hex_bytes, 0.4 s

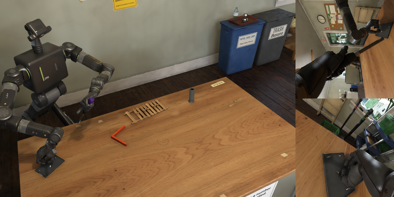R -663 1221 1032, 0 100 1, -97 0 -26, 3, tips 18 34 106, 18 60 108, 6 44 74, -10 40 66, -21 39 59. L -384 976 1182, 32 55 -77, 75 35 56, 0, tips 64 -97 79, 21 -29 72, 5 -27 62, -11 -25 57, -29 -45 74. Base. Camera 2001, -3 59 80, 100 5 0

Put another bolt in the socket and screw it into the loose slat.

86177188C7FF7FB7E7F7C800800800800800800800800800800800800800800800800800800800800800FFF800800800800800800800800800800800800800800800800800800
